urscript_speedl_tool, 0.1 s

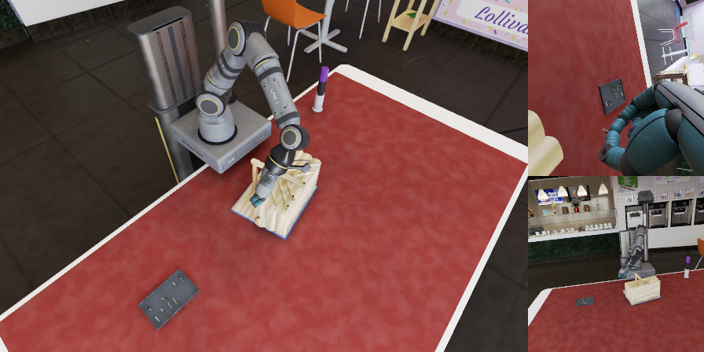R -11 743 497, -34 92 21, -42 5 -91, 0, tips 15 34 90, 16 45 91, 6 37 57. Base. Camera 946, 1 79 61, 100 -1 0

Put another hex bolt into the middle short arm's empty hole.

speedl(in_tool([0.097, -0.220, -0.025, -0.25, -0.52, -0.29]), a=5)
rq_move(254)
set_thumb([0.000, 0.000, 0.000])
set_index([0.000, 0.000, 0.000])
set_middle([0.000, 0.000, 0.000])
set_base([0.000, 0.000, 0.00])
